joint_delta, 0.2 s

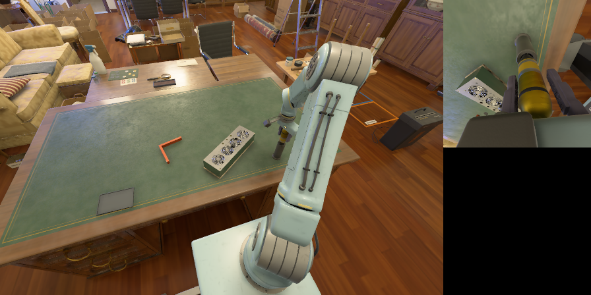R joints 39 40 9 100 -21 47 39, 499 -287 921, -1 1 -100, -98 -22 1, 43. Torso joints 540. Base. Camera 14 161 1523, 62 -20 -76, -30 -95 0

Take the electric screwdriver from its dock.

R501504499502501492501493 B500500500
